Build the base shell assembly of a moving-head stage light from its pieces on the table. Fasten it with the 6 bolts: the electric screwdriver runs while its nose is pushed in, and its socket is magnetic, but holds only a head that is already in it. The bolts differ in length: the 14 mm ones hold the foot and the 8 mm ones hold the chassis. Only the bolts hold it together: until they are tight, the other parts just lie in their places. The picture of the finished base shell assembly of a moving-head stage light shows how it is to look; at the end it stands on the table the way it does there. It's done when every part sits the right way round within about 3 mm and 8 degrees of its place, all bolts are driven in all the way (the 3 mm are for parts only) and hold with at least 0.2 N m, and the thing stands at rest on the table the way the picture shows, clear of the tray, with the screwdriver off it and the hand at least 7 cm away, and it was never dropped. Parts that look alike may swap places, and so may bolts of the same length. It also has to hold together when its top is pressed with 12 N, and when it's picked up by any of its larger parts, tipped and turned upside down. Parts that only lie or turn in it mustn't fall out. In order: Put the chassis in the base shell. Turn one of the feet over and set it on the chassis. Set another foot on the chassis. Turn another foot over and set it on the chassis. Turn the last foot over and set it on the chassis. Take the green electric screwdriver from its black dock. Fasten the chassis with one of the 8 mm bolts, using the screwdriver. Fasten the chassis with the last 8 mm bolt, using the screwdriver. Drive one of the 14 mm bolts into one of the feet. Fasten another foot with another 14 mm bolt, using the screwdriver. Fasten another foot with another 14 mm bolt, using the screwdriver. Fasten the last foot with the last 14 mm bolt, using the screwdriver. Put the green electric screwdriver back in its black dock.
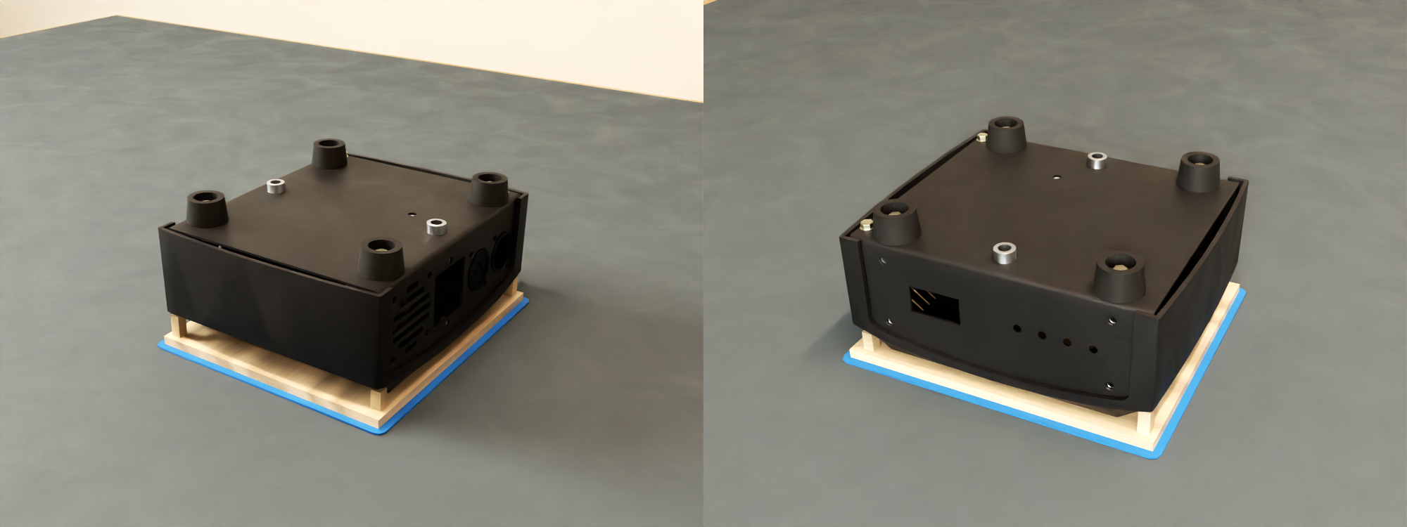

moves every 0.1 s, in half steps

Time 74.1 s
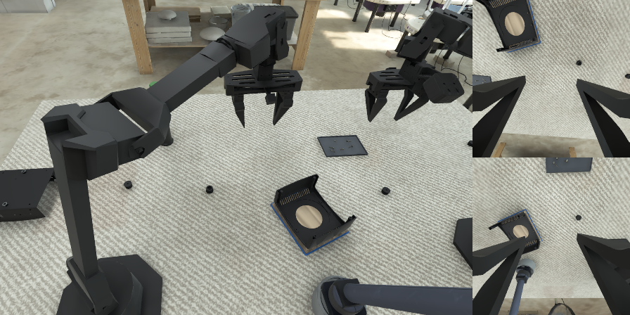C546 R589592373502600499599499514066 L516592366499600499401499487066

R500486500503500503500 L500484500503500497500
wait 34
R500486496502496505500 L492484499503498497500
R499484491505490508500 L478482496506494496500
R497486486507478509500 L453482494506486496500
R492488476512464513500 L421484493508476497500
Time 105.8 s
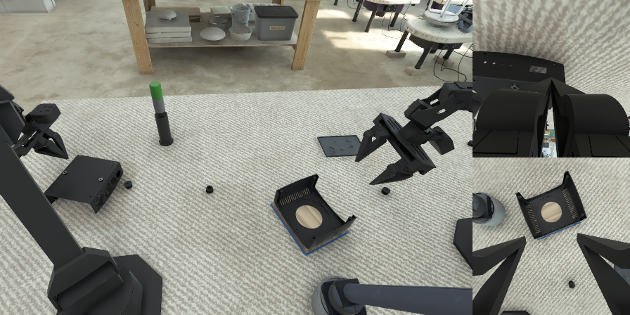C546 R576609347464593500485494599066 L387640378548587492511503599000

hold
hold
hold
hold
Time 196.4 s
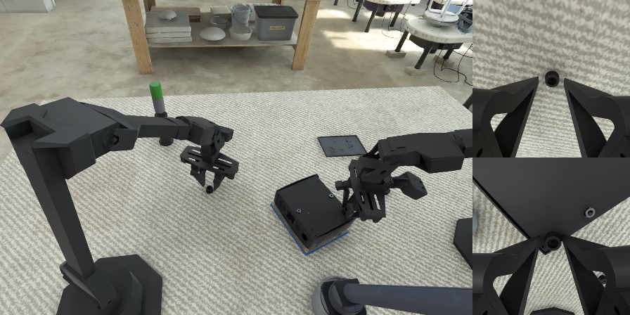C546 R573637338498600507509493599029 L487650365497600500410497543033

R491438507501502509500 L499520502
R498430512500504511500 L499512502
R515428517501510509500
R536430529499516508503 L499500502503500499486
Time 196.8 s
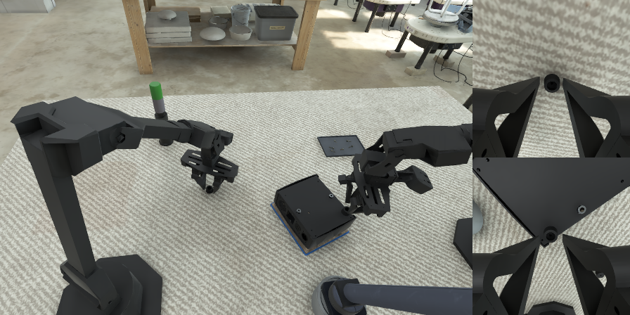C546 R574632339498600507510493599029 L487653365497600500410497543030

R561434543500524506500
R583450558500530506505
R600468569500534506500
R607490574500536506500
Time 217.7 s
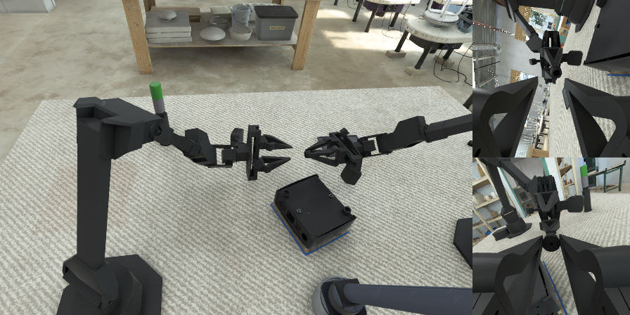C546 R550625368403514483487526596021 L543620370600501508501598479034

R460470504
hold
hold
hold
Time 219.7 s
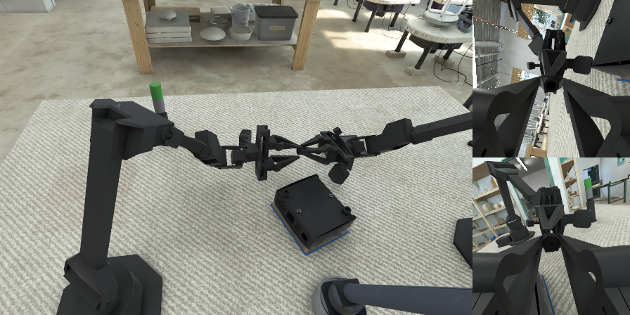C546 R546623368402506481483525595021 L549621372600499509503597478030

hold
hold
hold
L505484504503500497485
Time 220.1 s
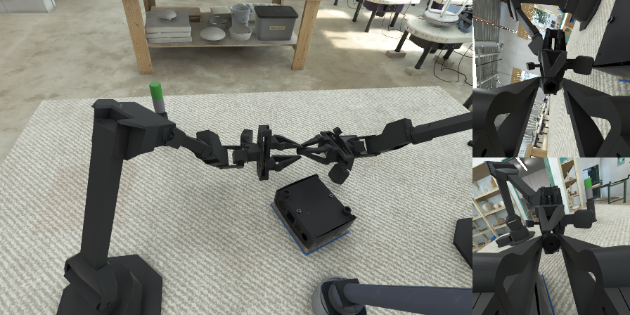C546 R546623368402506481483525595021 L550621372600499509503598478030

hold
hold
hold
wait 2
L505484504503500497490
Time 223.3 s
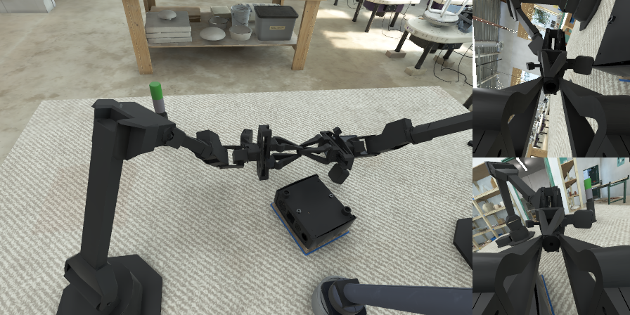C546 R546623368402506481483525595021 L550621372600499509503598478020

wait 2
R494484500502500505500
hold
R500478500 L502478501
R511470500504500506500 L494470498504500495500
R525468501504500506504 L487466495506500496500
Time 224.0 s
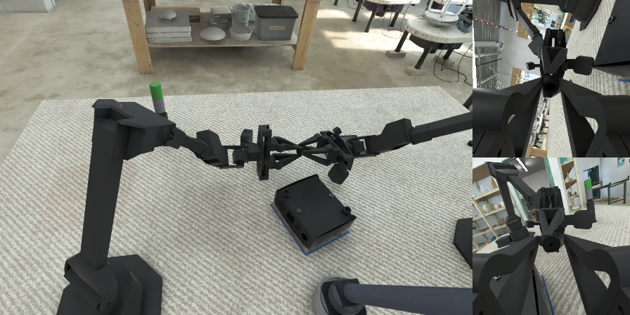C546 R546623368402506481482525595032 L550621372600499509503597478020

R543466506504500506500 L479468492507502498500
R563466516506500502500 L478468485510504508500
R584472522507498498500 L480474473512508520500
R602480531511496489500 L489478457517514534500
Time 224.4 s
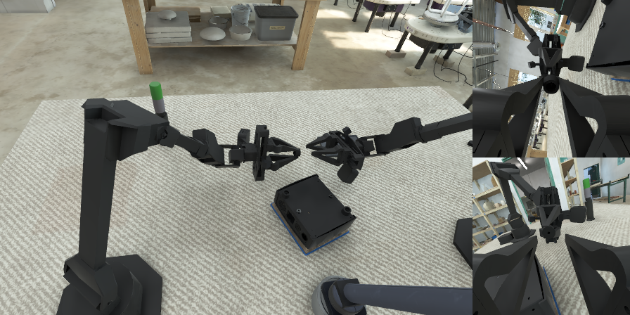C546 R554624369402508480482525595036 L547621370600504507497598479020

R618488539514496482500 L498480445523520550500
R629496544516494474503 L506480436528524560500
R637500545518492470500 L510484429532526566500
R640500548521490469496 L513482432534528567500
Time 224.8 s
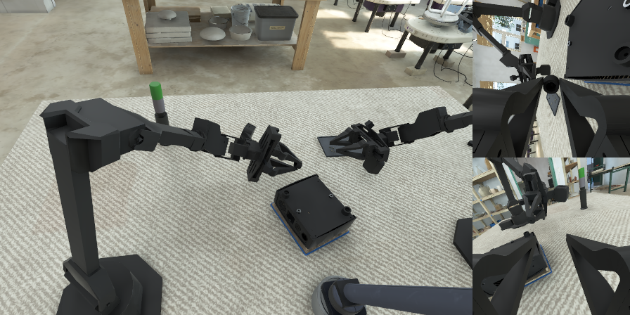C546 R574626376405523478483522596039 L547623360593536497464592488020

R641496551523490468500 L511480438535526565500
R641494553523490468500 L510480442534526562500
R639496552524490466500 L509478443532528560500
R639496552524490466500 L509482443532530560500
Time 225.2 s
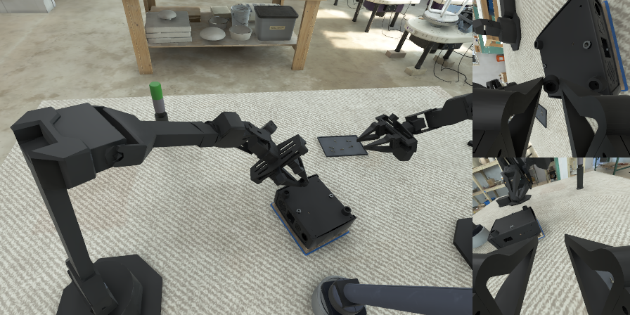C546 R597629384413543476482517597034 L548625348571570490430572504020

R639498552524490466500 L508494441531530564500
R641498551522490466500 L509498439531530568500
R642500553523490464500 L511502438530532572500
R643502551521490463504 L513504439528530571500
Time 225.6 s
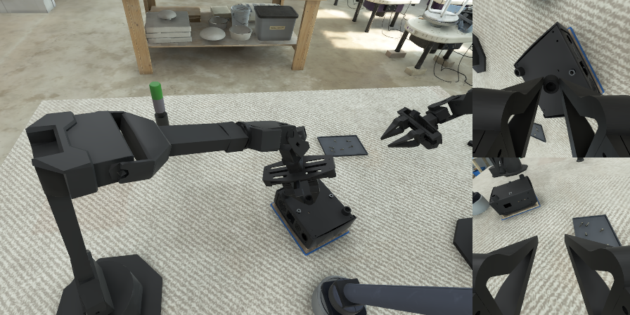C546 R617631390423559476480513597034 L548627339543590492413544521020

R643508551518488464500 L514502443527528564500
R641512551518488464500 L512502453523522552500
R642514549518488464497 L511504466519518540500
R642516549516490463500 L508506479512510524500
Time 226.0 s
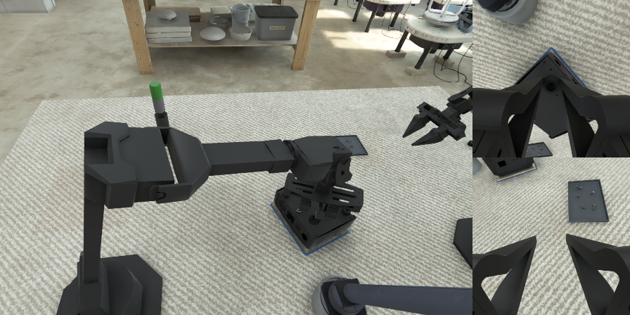C546 R643635398440577478476509597036 L549631328504600500408504539020

R642512549516490463500 L504510491508506514500
R644510550518490464500 L503508497
R645510552518488464500 L504500501
R645512552518488464500
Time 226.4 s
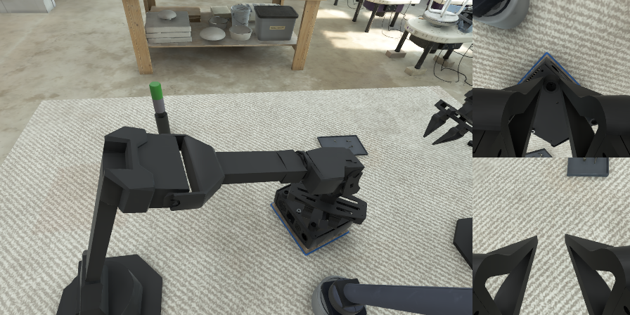C546 R662638404456588481472506596035 L549633326497600503409496541020

R646512555519490462500
R644510554519490462500
R646508555519490462500
R647506553519490462500
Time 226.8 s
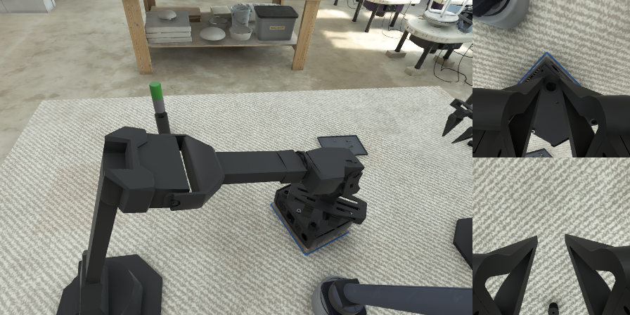C546 R688641412478597488466504594035 L549633327497600503409496541020

R648506551519490462500
R640504548518490464500
R628502546517490468500
R607500539515490472500 L504492500
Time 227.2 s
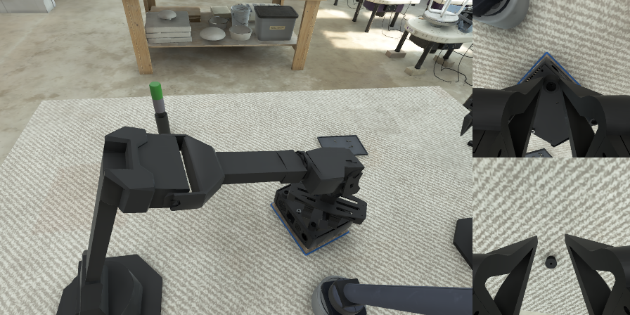C546 R710644418497600495461504592035 L549633327497600503409496541020

R581496534512492479500
R554492525510496485500
R531490519
hold
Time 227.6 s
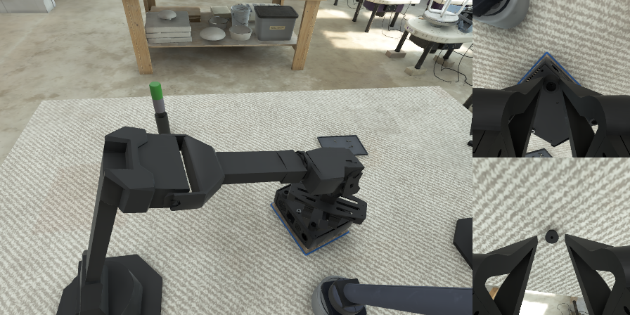C546 R720645421506600498459504591035 L549633327497600503409496541020

hold
hold
hold
R506488511
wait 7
L504492500
L504496501501500498500
L504500501
L504504501499500497500
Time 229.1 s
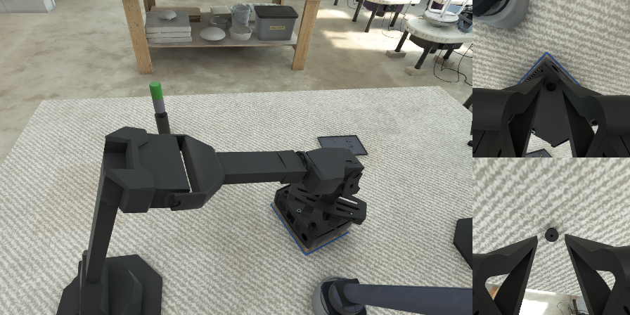C546 R720645422506600499459504591035 L549634327497600503409496541020

L504506501
L502508501496500499500
L501508503
L501506503
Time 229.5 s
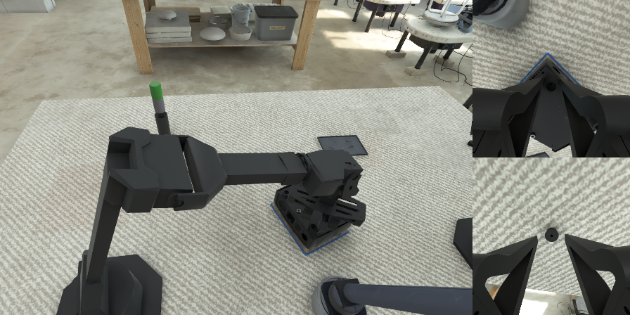C546 R720645422506600499459504591035 L549635326497600502409496542020

hold
hold
hold
hold
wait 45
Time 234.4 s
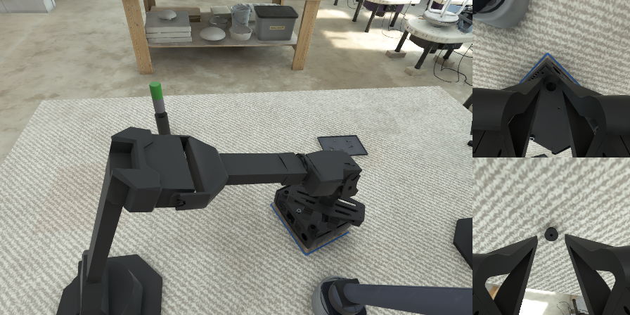C546 R720645422506600499459504591035 L549636327497600501409496542020

R505492508 L501496503499500497515
R503500503503500499500 L501496503499500497509
R502512501502500501497 L501496503
R501522498502500501507
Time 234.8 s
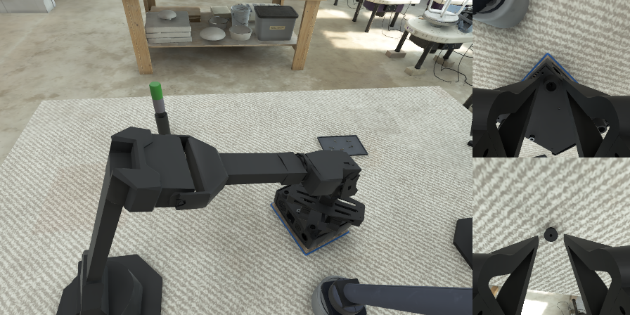C546 R720646422507600499459503591033 L549636327497600501409497542029

R503530499 L503488503501500496500
R504530501 L507468505503500493500
R503526503 L509448504504500491500
R503518503 L509434505
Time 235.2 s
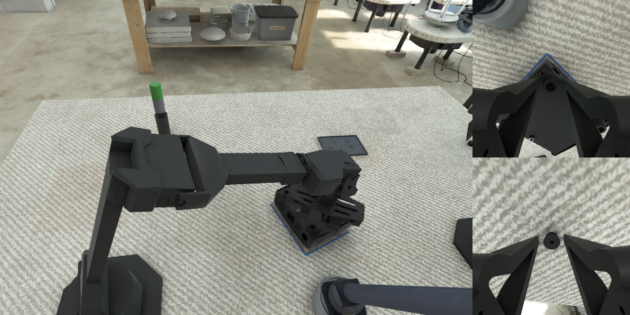C546 R720651422506600499459503591032 L549636326496600501409497542029

R501512503503498499503 L507422505507502488506
L495420502510508487500
R501500503503500499480 L478420500513518484504
L456424498519530479500
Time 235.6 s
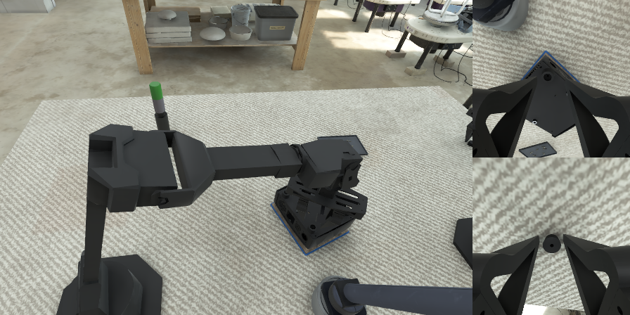C546 R720653422506600499458503591027 L547628327500600504412498547036

L439426496525542473506
L427424500531548469500
L421424499535554466500
L416426500535556466500
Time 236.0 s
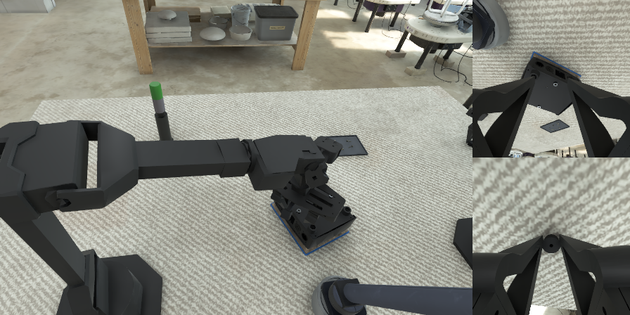C546 R720653422506600499458503591021 L536619326518597517428501570042

L417430498535554466500
R501494503500500500490 L421438499531548469500
L432446499526540472505
L449458499519530479500
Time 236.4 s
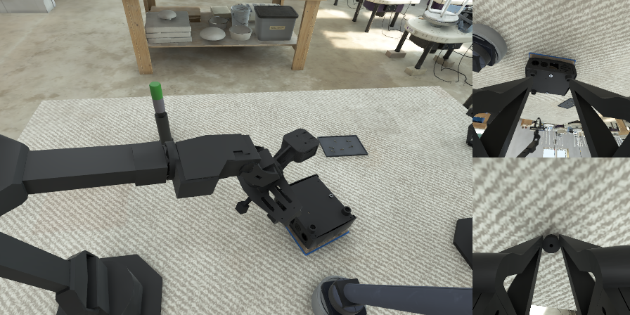C546 R720653422506600499458503591021 L525611326535590524449497586047

L464468499513520484500
hold
hold
hold
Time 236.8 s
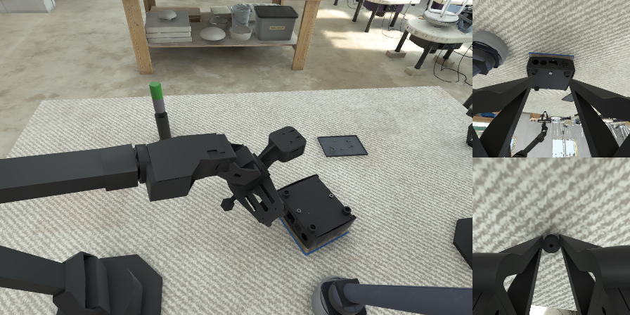C546 R720653422506600499458503591021 L520609326542587525456495590047

L500488500501500496503
hold
L500488500501500496495
hold
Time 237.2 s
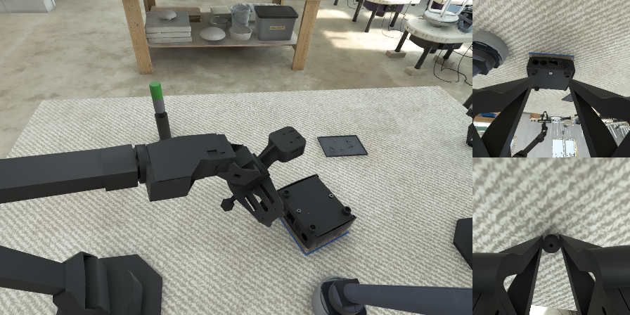C546 R720653422506600499458503591021 L520609326542587525456496590045

hold
hold
hold
hold
hold
hold
hold
hold
hold
hold
hold
hold
hold
hold
hold
hold
R503494503503500499500
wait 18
R502492505
R505476508505500498500 L506486507498498493500
R506456513508500497500 L512486513491492490503
R499440513508502497500 L518488526480482486500
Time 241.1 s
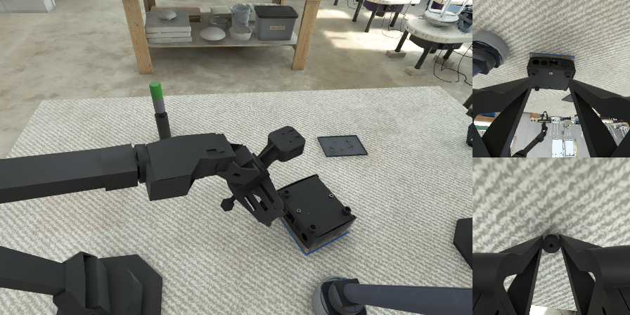C546 R720653421506600499458504591021 L520609326543587524456498590045

R490426513507504498500 L522490537467472481497
R467418507503508503500 L525494546456462476500
R439424498497514507500 L527496551446456473494
R405436485489520513500 L529498557439452470500
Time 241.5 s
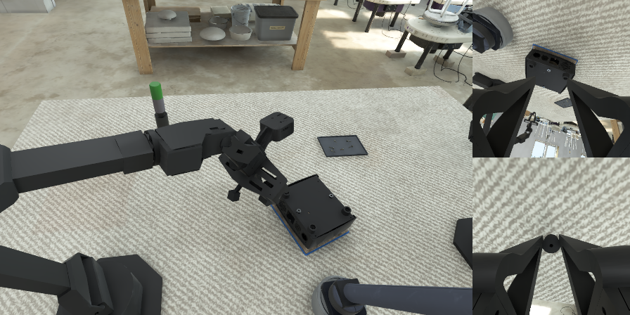C546 R716647420503600495463505593021 L523610332547587512441521578041

R378450472482524519500 L529496557438450467500
R362458463477526521500 L529496557436448466500
R355462459473528524500 L532494555436446466496
R354460460473528524500 L532494555435446468500
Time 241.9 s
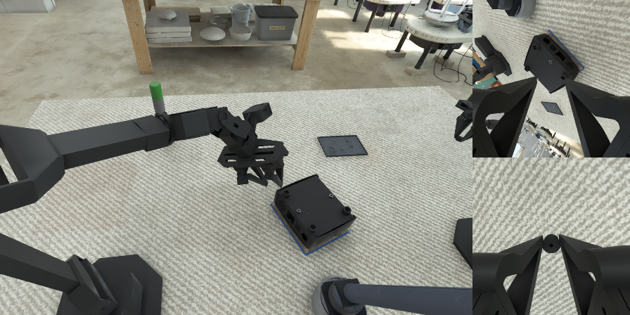C546 R696643415490598481477516596021 L526613340559580497429554544037

R353458460475528525500 L533494558435446468500
R351458459475528525500 L531494557436448466500
R351458459475528525500 L531494557438448467500
R350460456475528525500 L530498555437448469500
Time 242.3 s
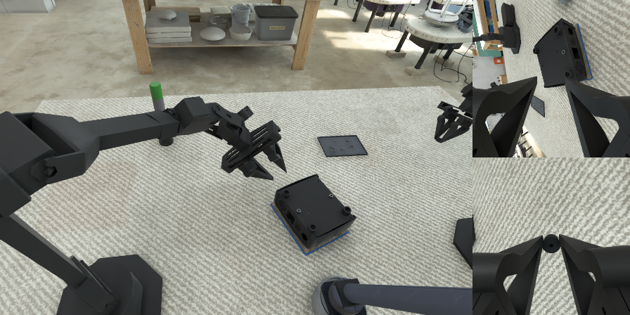C546 R675640409476592469489529595021 L530614347572569489431572504037

R351462457475528525500 L527504551434448470503
R351462457476528527500 L527504551434448470500
R351462459476528527500 L526504553435446468497
R349462458476530527500 L526506553436446471500
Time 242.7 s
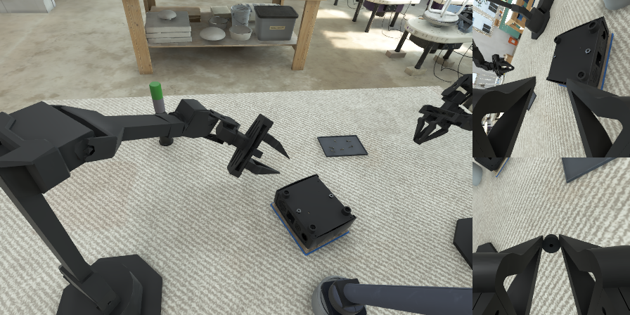C546 R649637401456580459501546589021 L534616356586551491451574453038

R350462456476530527500 L528506554436446471500
R350462456476530527500 L529504552436446471500
R350462456476530529500 L530504550436448471500
R350468456472530528500 L527502547440452472500
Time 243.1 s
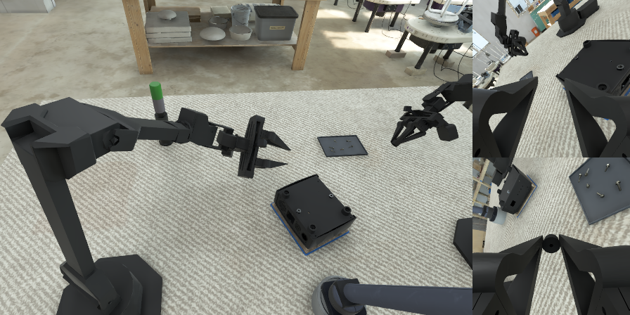C546 R628635394441568456508559580021 L539618363593537500477558422034

R350474455470530527500 L526502542446456475500
R350476455470530527500 L523498535459466480500
R351476453470530527500 L518494526472474485500
R351476453468530526500 L511492517485484490500
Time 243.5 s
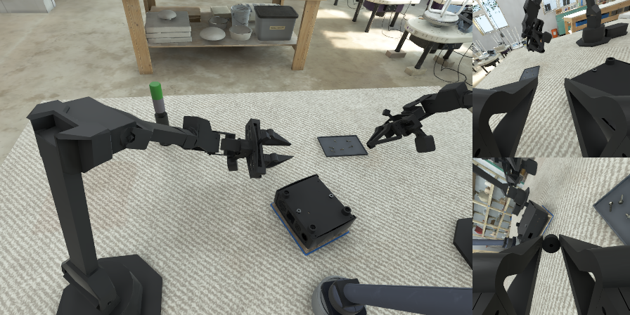C546 R604632387425550457510573567021 L542619370595527513503534406034

R351474453468530526500 L507490509
R350474455468530526500
R352472455468532526500
R349470458470532527500
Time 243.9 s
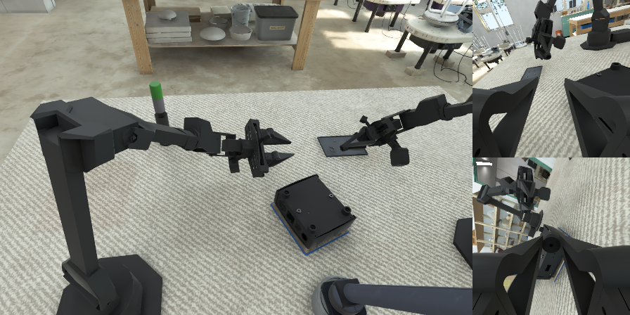C546 R577628378412530464508586550021 L543619371595525516508529405034

R348466460470530527500
R356466461472528528500
R369466466475526525500
R395470476481522521500
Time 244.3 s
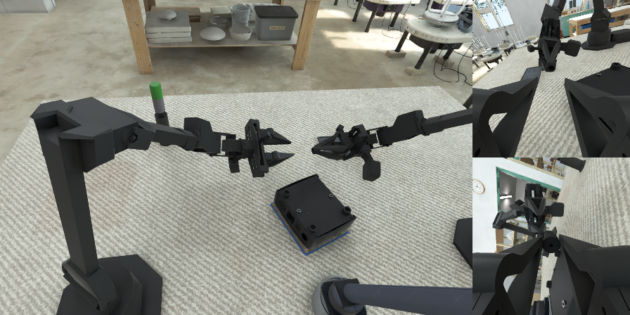C546 R555625371404512474503594534021 L543619371595525516508529405034

R423474487487516516500
R454478497
R474482505
hold
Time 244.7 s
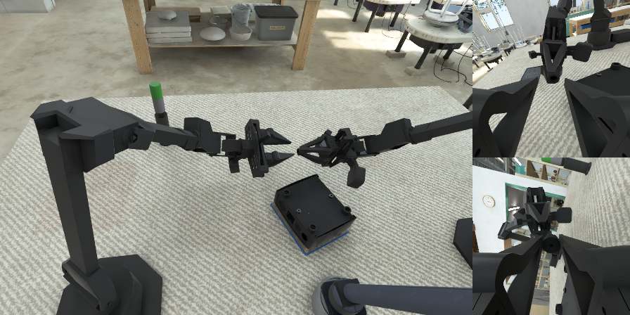C546 R546624368402506480500596527021 L543619371595525516508529405034

hold
R494484504503502503500
hold
hold
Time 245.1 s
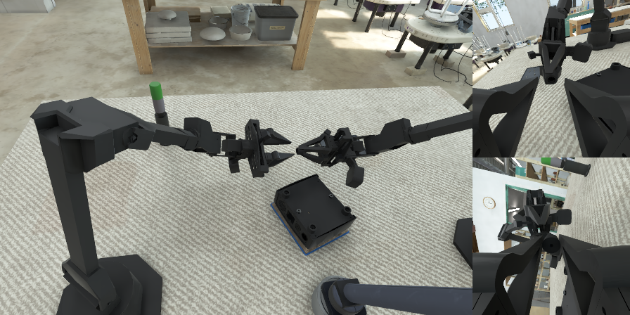C546 R545624369402506481500596527021 L543619371595525516508529405034

hold
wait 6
L507490503
L514488508503502499503
L524490509
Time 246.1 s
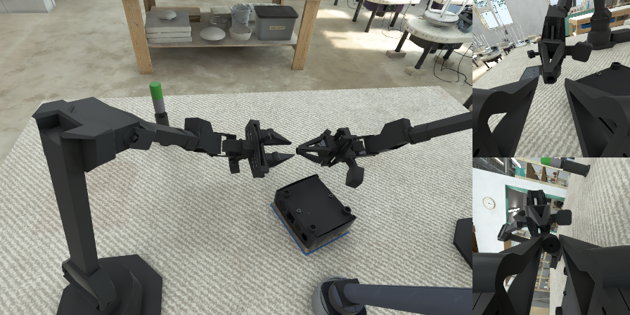C546 R545624369402506481501596527021 L543620372595526516508529405037

L532492512503504497496
L534494511
L532492510503502497496
L529488509
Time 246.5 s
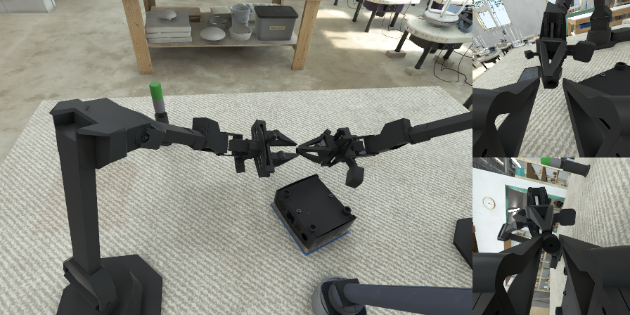C546 R545624369402506481501596527021 L548621373595526514506529405030

L524486509
hold
hold
L509482505
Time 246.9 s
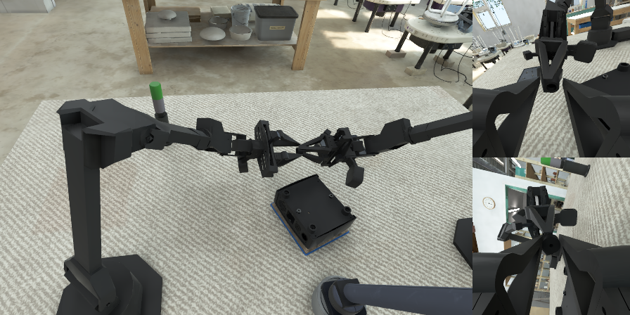C546 R545624369402506481501596527021 L549621373595526514506529405030

L507482505501500496486
hold
hold
L507482505504500495500
hold
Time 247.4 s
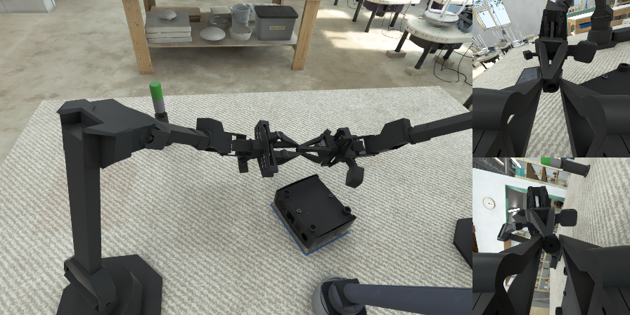C546 R545624369402506481501596527021 L549621373595526514507529404020

hold
L507482505503500497490
hold
hold
hold
hold
hold
hold
hold
hold
R494482498
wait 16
